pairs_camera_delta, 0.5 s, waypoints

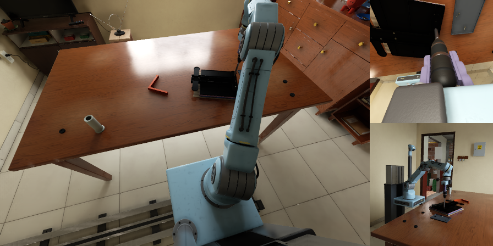R 296 -386 737, 0 54 84, 97 -20 13, 32. Base. Camera 624, 0 -54 -84

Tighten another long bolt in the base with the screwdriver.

position x=+0 y=+2 z=+4 rotation rx=+0.0 ry=+0.1 rz=+0.0 grip=-32
